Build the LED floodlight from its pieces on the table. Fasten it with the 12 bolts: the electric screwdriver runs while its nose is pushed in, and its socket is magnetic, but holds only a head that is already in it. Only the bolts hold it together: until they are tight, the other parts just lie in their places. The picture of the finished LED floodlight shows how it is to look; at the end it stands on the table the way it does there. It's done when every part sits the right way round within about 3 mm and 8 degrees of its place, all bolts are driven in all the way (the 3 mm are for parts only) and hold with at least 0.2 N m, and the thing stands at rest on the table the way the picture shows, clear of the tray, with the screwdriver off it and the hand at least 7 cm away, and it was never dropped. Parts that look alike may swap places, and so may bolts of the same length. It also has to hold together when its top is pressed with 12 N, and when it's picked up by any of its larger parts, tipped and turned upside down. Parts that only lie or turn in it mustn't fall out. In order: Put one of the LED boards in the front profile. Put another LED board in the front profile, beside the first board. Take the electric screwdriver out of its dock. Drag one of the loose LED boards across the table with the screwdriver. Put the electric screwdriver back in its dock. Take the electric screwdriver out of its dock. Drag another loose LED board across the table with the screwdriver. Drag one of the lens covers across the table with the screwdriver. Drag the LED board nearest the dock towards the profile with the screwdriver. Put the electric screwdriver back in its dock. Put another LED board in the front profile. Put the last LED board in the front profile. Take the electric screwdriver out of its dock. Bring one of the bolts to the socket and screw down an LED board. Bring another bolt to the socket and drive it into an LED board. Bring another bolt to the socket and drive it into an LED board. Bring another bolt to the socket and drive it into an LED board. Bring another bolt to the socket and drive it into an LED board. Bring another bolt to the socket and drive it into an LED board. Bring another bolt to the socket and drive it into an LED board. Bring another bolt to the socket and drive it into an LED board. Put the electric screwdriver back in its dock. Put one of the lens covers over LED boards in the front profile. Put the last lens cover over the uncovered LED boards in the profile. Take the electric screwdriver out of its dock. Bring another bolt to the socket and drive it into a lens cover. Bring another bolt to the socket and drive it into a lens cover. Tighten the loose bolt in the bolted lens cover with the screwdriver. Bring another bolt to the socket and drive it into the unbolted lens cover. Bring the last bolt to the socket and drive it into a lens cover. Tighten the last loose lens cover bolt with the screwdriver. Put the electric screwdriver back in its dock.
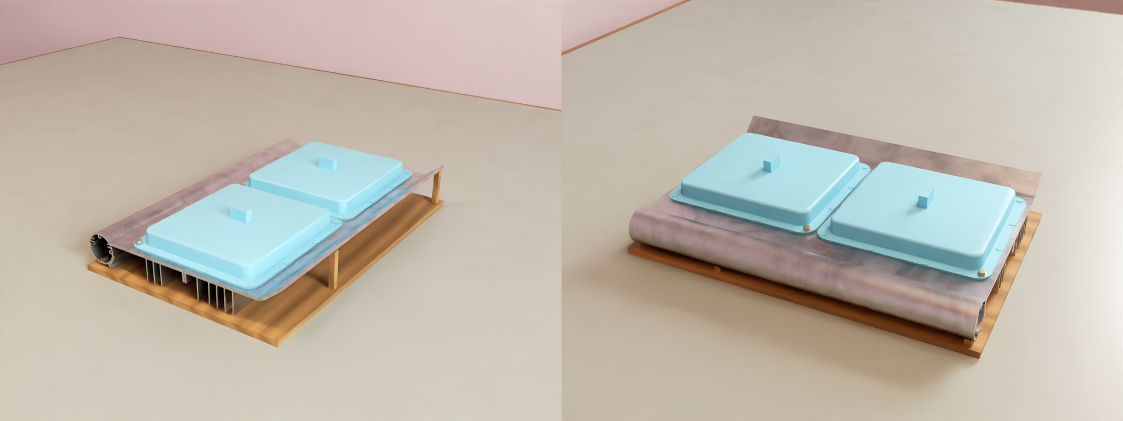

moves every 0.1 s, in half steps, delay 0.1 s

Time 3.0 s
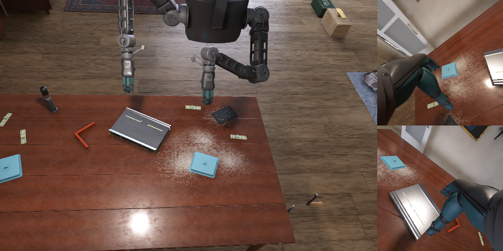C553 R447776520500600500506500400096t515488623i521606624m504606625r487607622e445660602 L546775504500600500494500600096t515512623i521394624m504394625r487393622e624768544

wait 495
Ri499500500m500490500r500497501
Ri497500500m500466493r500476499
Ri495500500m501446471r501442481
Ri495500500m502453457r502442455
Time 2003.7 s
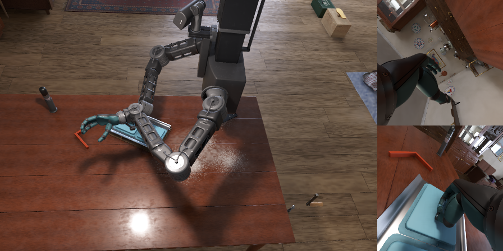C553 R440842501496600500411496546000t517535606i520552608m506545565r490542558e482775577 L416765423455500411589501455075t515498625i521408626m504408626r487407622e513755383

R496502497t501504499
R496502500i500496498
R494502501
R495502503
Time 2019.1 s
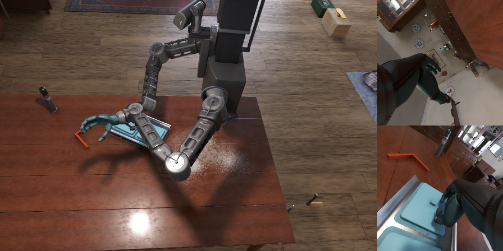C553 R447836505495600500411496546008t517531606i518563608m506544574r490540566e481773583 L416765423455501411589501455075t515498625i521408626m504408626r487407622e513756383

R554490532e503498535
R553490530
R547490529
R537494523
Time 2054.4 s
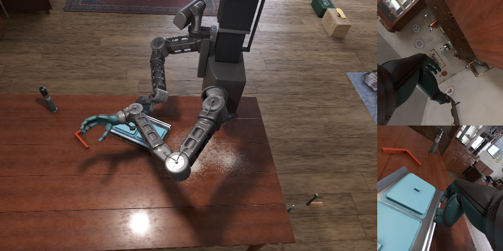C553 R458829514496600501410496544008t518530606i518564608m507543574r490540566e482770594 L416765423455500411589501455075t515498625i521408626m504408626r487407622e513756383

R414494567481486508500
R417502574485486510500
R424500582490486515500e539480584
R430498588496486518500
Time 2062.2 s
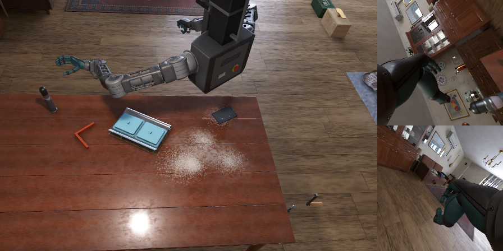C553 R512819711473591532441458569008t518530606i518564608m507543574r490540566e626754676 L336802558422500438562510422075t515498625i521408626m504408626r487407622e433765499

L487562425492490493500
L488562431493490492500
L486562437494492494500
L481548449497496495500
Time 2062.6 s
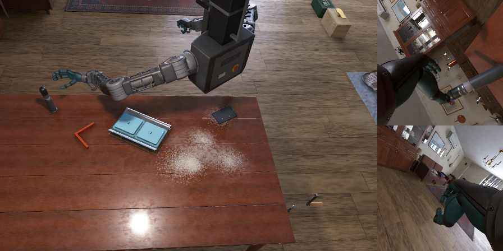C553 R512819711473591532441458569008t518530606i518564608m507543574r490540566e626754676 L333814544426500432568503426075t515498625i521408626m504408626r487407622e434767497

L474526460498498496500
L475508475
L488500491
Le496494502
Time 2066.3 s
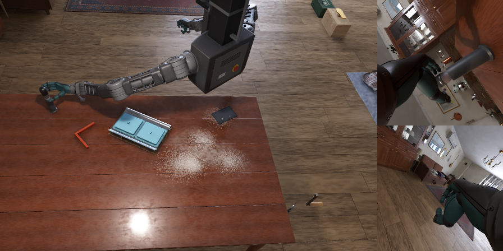C553 R512819711473591532441458569008t518530606i518564608m507543574r490540566e626754676 L318820526428500431569501428075t515498625i521408626m504408626r487407622e434769500

L471502472
L480502479
L484502484
L485500485
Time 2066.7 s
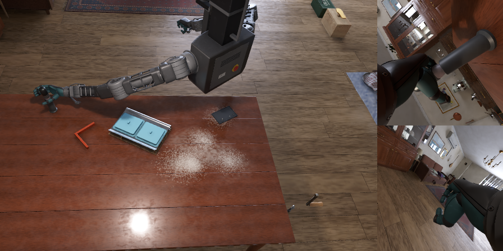C553 R512819711473591532441458569008t518530606i518564608m507543574r490540566e626754676 L312820520428500431569501428075t515498625i521408626m504408626r487407622e434771503

L489500488
L494500494
hold
L500500500
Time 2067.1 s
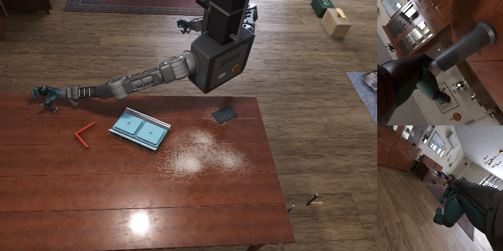C553 R512819711473591532441458569008t518530606i518564608m507543574r490540566e626754676 L309820517428500431569501428075t515498625i521408626m504408626r487407622e434772505

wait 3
Li500503500
Lt504489500i501523496m500511498r500504500
Lt511475499i500547476m500537483r500523495
Lt513450486i499545448m501548460r502552470
Lt514450479i499521445m501536450r503548447
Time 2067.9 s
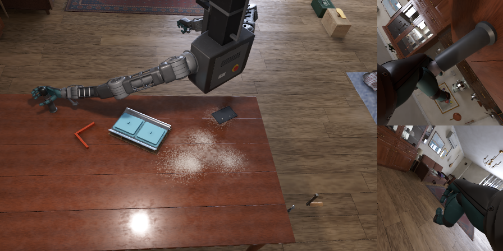C553 R512819711473591532441458569008t518530606i518564608m507543574r490540566e626754676 L309820517428500431569501428040t520486625i522437619m504426621r487416621e434772505

Lt507470484i500501467m501514463r502525447
Lt504486490i501495487r501503469
Lt501491493i500495488m500499488r500497482
Lt501492493i500495487m500498487r500494486
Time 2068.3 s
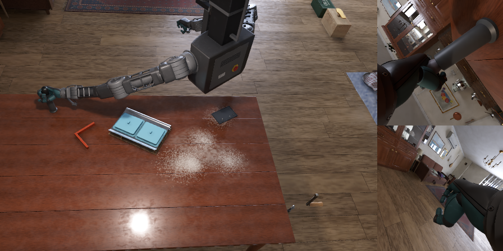C553 R512819711473591532441458569008t518530606i518564608m507543574r490540566e626754676 L309820517428500430570501428000t534443608i520463577m506462577r490466573e434772505

Lt500494496i500494486m500498486r500496485
Lt501498499i501493485m500496485r500495484
L506504506t500498499i501492484m500495484r500494483
L506496506t500497498i501491484m500494484r499493483
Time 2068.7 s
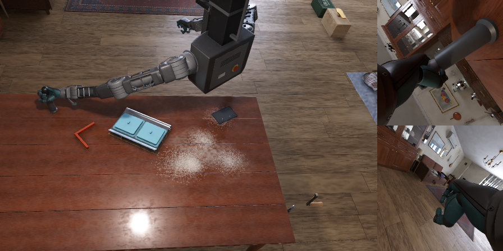C553 R512819711473591532441458569008t518530606i518564608m507543574r490540566e626754676 L309820517428500430570501428000t535440605i520464575m505464575r491467571e434772506

L505488504m500493483r499491483
L502478504i500491484
L502474504m500492483r500491483
L503460501i500491484m500492483
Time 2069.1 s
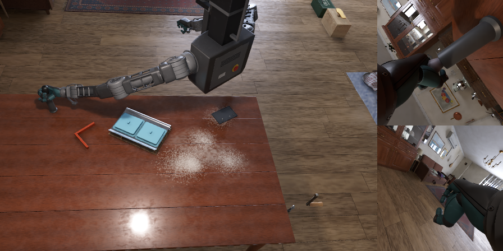C553 R512819711473591532441458569008t518530606i518564608m507543574r490540566e626754676 L309817517428499431569501428000t535440605i520465574m506465574r491469569e434771504

L499444498500500500500i501491483m500492483r500491483
L496432497m500492482r500491482
L496432497e499460469
L497432499
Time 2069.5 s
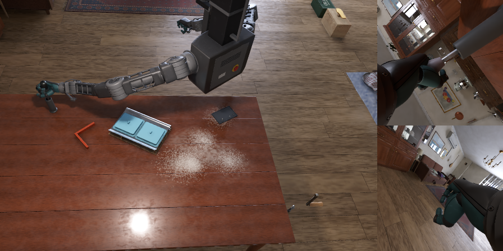C553 R512819711473591532441458569008t518530606i518564608m507543574r490540566e626754676 L309805517428499431569501428000t536440605i520466573m506466572r491470567e433762495

L498432501i500490484
L498438501
L498448501r499490483
L498468501
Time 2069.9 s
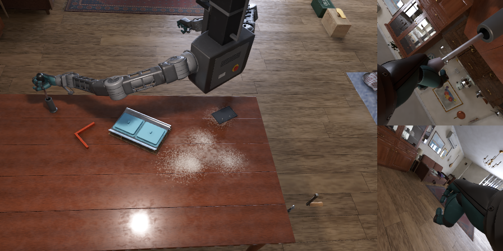C553 R512819711473591532441458569008t518530606i518564608m507543574r490540566e626754676 L309792517428499431569501428000t536440605i519466572m506466572r491470567e434757490

L500486500
hold
Lr500490483
hold
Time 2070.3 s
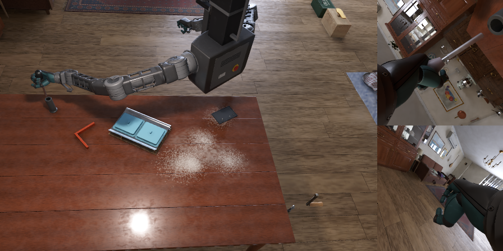C553 R512819711473591532441458569008t518530606i518564608m507543574r490540566e626754676 L309789517428499431569501428000t536440605i519466572m506466572r491470567e434756490

L498500501501500497500
Lm499491483
hold
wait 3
Li501489485
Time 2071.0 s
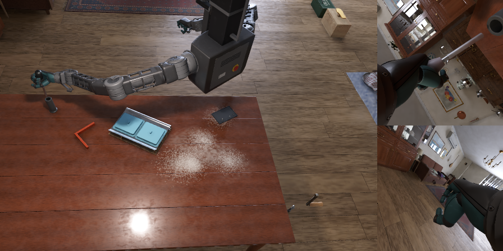C553 R512819711473591532441458569008t518530606i518564608m507543574r490540566e626754676 L309789517428500431569500428000t536440605i519466572m505467572r491470567e434756490

Lm500491483
hold
hold
hold
hold
hold
hold
hold
hold
hold
Li500489486
Lr500490483
hold
hold
hold
Lm500491483
Li501489486
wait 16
R493502492498502501500 L507500505502502499500
R481506478492504502500 L518500517505504497500
R465512457483508502500 L536504533512506493500
R451518435477514503500 L554510550518510490500
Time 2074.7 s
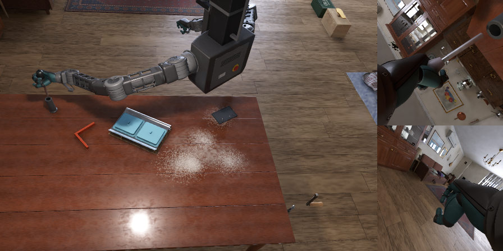C553 R511820709473591530442460571008t518530606i518564608m507543574r490540566e624755677 L311790519427501432568501427000t536440605i519466572m505467572r491470567e434756488

R447520419474516503500e437516509 L566514562518512488500
R450518411475518500500 L570516567520512487500
R455516408476518497500 L570518567522512486500
R461520403477518495500e427520499 L573518567522514486500
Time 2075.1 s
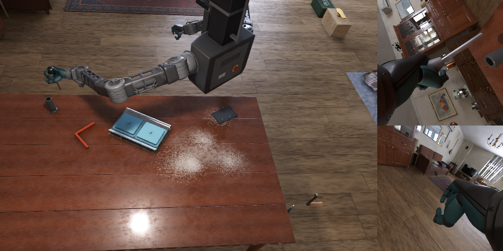C553 R499824690474596515453475585008t518530606i518564608m507543574r490540566e608760678 L326794534422518440561506421000t536440605i519466572m505467572r491470567e437753481

R468520399479518491500 L571518568520514487500r500490484
R478520396481518490500 L570518567520512487500
R489518395484520488500e429522486 L568518568520512487500
R496514395487520484500 L570520567520512487500
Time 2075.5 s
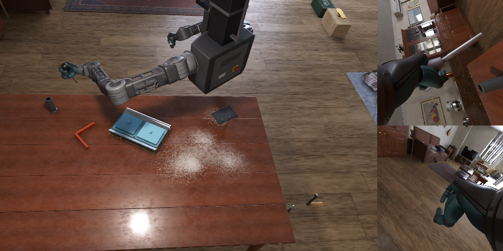C553 R494829668481598503465491593008t518530606i518564608m507543574r490540566e593765676 L342798549419533452554513417000t536440605i519466572m505467572r491470567e438752479

R502510399492518481500 L567520566520512487500
R508508402497518481500 L566520567520512487500
R512504414499516482500e433518473 L565520569520512487500
R513502436501512486500 L564520572518512488500e492506518
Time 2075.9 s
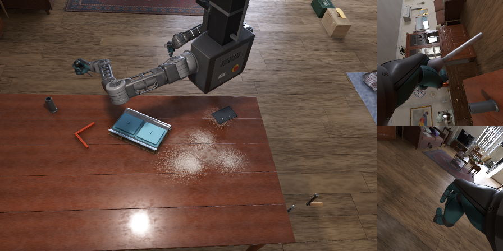C553 R495831646494600499478499597008t518530606i518564608m507543574r490540566e577770671 L357804564418546465548521415000t536440605i519466572m505467572r491470567e438753480

R510500463501506490500 L564522572518512488500
R506500485 L565524574518512488500
L566528571518512488500
R500500500 L569522572519512490500
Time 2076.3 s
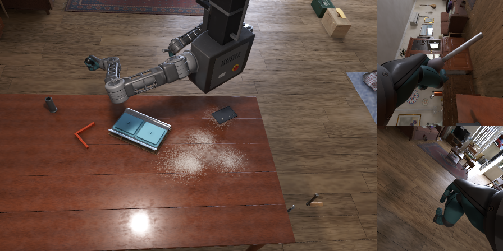C553 R498831639500600500482500598008t518530606i518564608m507543574r490540566e574770669 L371809580420557479543528414000t536440605i519466572m505467572r491470567e436756485

L568522570518512488500e490518528
L567522569517512489500
L564522568517512489500
L563524570517512489500
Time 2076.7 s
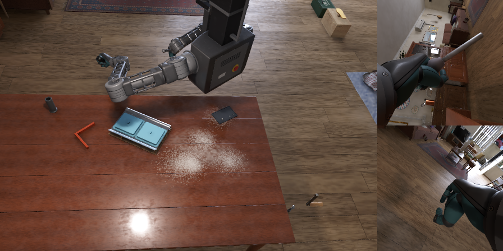C553 R497831639500600500482500598008t518530606i518564608m507543574r490540566e574771669 L385815595424564494538537415000t536440605i519466572m505467572r491470567e434761492

L561524571517510489500
L560524572517510489500e495528546
L560522572517512489500
L560522570517512489500
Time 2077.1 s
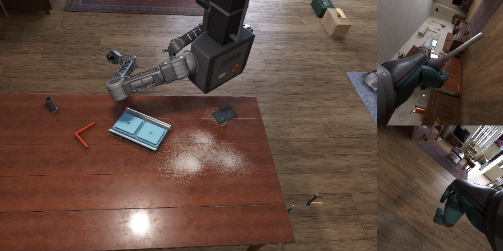C553 R497831639500600500481500598008t518530606i518564608m507543574r490540566e574771669 L399820611429570508534544417000t536440605i519466572m505467572r491470567e433768501

L555520559515508490500
L544514544512506493500
L526508527507504496500
L510502510
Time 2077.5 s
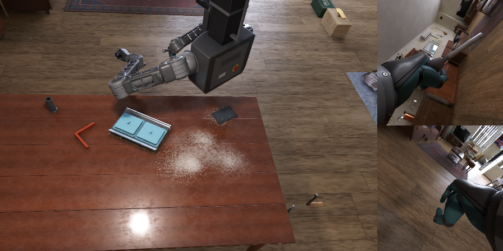C553 R498831639500600500481500598008t518530606i518564608m507543574r490540566e574771669 L409824623434573519532550420000t536440605i519466572m505467572r491470567e434773507

hold
hold
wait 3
Lr499490485
B500500503
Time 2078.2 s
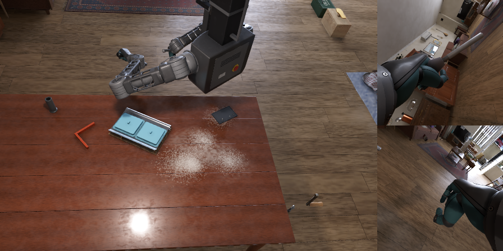C553 R497831639500600500481500598008t518530606i518564608m507543574r490540566e574771669 L410825624434573520532551420000t536440605i519466572m505467572r491470567e434774508

B500500507
B501500512
B501499516
B501499520
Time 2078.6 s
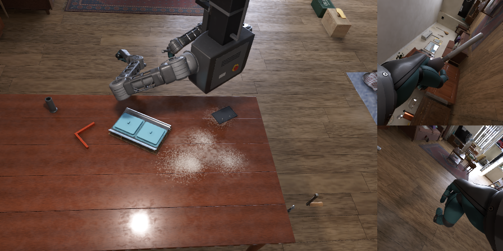C553 R494831637500600500478500598008t518530606i518564608m507543574r490540566e570771670 L408825619433573518534551421000t536440605i519466572m505467572r491470567e436774504

B501499523
B501499527
B502499532
B503498536
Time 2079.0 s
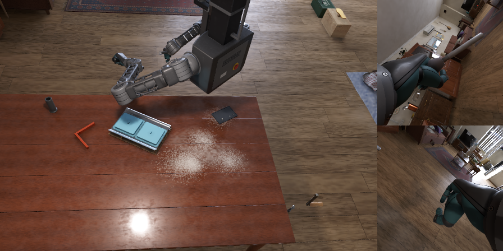C553 R488831632500600500471500596008t518530606i518564608m507543574r490540566e560771670 L403825607432573512541551424000t536440605i519466572m505467572r491470567e440774495

B503497540
B503496543
B504496547
L500500500m501491483 B504496550
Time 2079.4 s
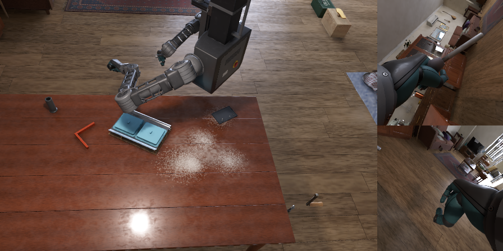C553 R480831625500600500460500592008t518530606i518564608m507543574r490540566e549771671 L398825591431573505549551429000t536440605i519466572m505467572r491470567e446774485

B504494554
B505493557
B506492560
Lr500489485 B506491563
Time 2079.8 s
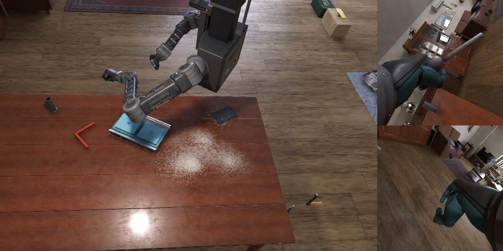C553 R467831612500600500444500583008t518530606i518564608m507543574r490540566e525771670 L394825563432573492561551439000t536440605i519466572m506467572r491470567e462774467

Lm500491484 B506489566
B506488569
B507486571
B506484574
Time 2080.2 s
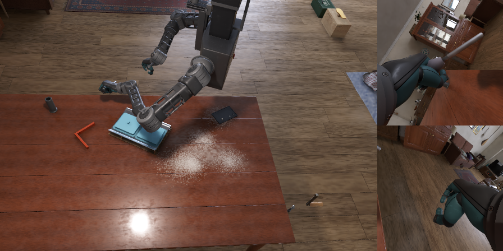C553 R458831597500600500428500569008t518530606i518564608m507543574r490540566e502771666 L395825534435573478572551453000t536440605i519466572m506467572r491470567e482774454

B505483576
B505482578
B504480580
Lm499491484 B503478582
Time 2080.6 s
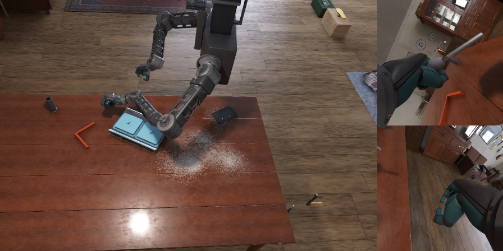C553 R452831580500600500414500551008t518530606i518564608m507543574r490540566e480771657 L406825504442573464581551471000t536440605i519466572m506467572r491470567e510774446

B502476583
B501475585
B499475586
B497474587
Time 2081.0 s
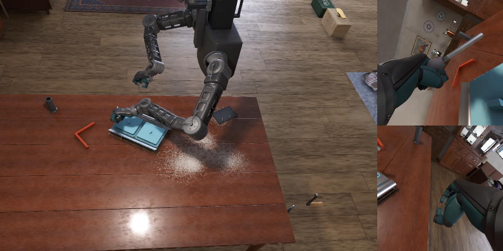C553 R453831563500600500404500527008t518530606i518564608m507543574r490540566e460771644 L427825478453573450586551493000t536440605i519466572m505467572r491470567e542774448

B495474587
Lm500491484 B493474588
B492474588
B490474588
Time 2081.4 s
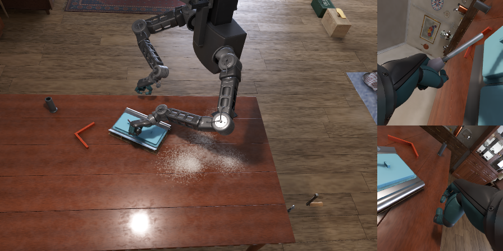C553 R460831548500600500400500504008t518530606i518564608m507543574r490540566e449771632 L454825460465573441585551513000t536440605i519466572m505467572r491470567e568774455

B488474588
B486475588
B485477588
Lr499489485 B484479587
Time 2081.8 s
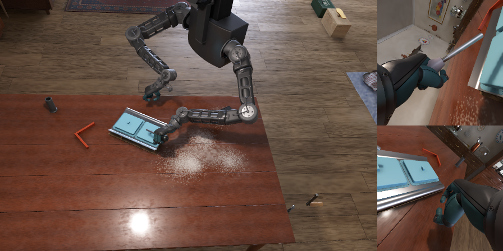C553 R476831535500600500403500475008t518530606i518564608m507543574r490540566e441771608 L497825449484573433578551537000t536440605i519466572m505467572r491470566e611774480

B483481586
B483482585
B483484584
B482486583
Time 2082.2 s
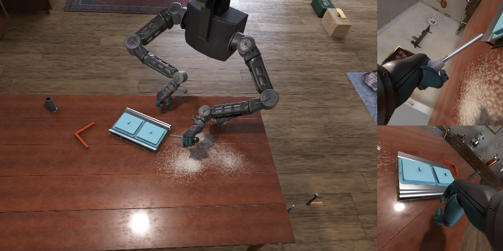C553 R494831527500600500411500454008t518530606i518564608m507543574r490540566e442771593 L533825448500573431567551554000t536440605i519466572m505467572r491470566e634774501

B482488581
B483489579
B483491577
Lr499489486 B484493575
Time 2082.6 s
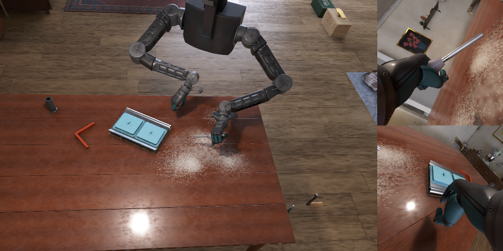C553 R519831523500600500427500432008t518530606i518564608m507543574r490540566e453771571 L578825457518573434551551570000t536440605i519466572m505467572r491470566e663774540

B485494572
B486496570
B487497567
B489497565
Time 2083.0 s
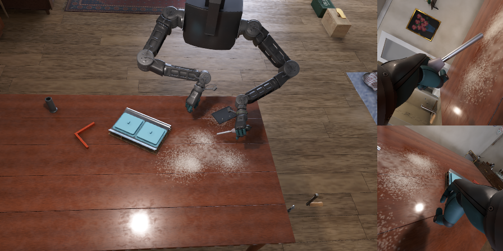C553 R539831523500600500441500419008t518530606i518564608m507543574r490540566e463771560 L609825470530573438537551578000t536440605i519466573m505467572r491470566e676774563

B490498562
B491499558
B492500555
B493500552
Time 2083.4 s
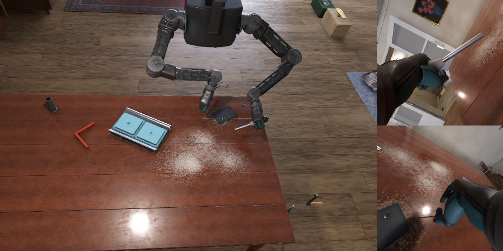C553 R561831526500600500458500409008t518530606i518564608m507543574r490540566e481771545 L640825488542573446520551584000t536440605i519466573m505467572r491470566e687774597

B494500548
B495501544
B495501541
B496500538
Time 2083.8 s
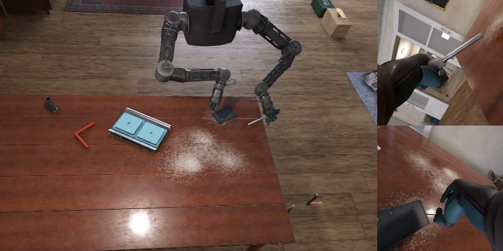C553 R576831530500600500471500404008t518530606i518564608m507543574r490540566e494771538 L660825503549573452509551586000t536440605i519466573m505467572r491470566e691774617

Lm501491484 B497500534
B498501529
B498501525
B498500521
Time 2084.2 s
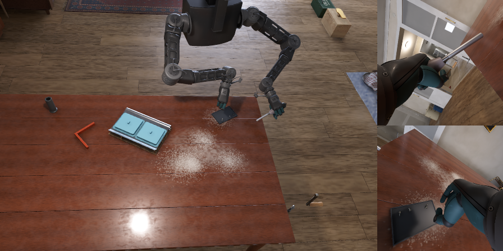C553 R585831533500600500480500402008t518530606i518564608m507543574r490540566e503771534 L672825514553573457501551586000t536440605i519466573m506467572r491470566e693774631

B499500518
Lm500491484 B500500513
Li502489486 B500500509
B500500505
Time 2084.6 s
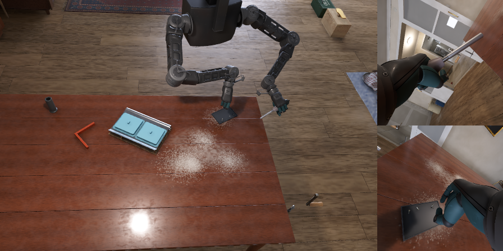C553 R589831535500600500484500401008t518530606i518564608m507543574r490540566e507771532 L676825519555573459497551586000t536440605i519466573m506467572r491470566e693774636

hold
hold
hold
hold
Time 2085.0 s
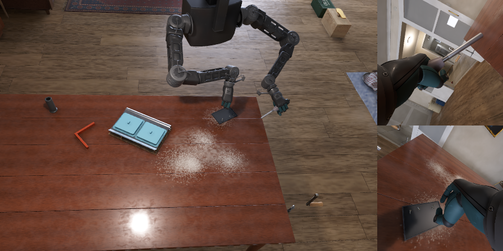C553 R590831535500600500485500401008t518530606i518564608m507543574r490540566e508771532 L677825520555573459497551586000t536440605i520466573m506467572r491470566e693774637

Li501490485
Lm499491485
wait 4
L500500500500500500500
hold
hold
R491500496500496500500t500501499i500498499 Lm500491485
